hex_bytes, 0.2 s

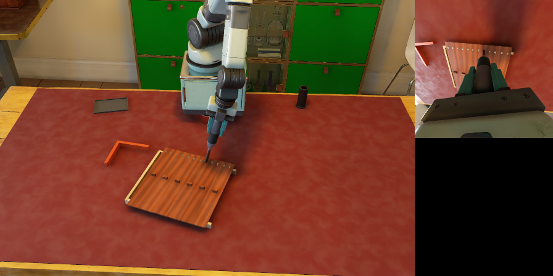R 23 946 1173, -22 98 3, 97 22 -13, 34. Camera 1129, 0 64 77, 100 1 0

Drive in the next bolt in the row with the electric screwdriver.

7F78D67FA9487FC806FDD
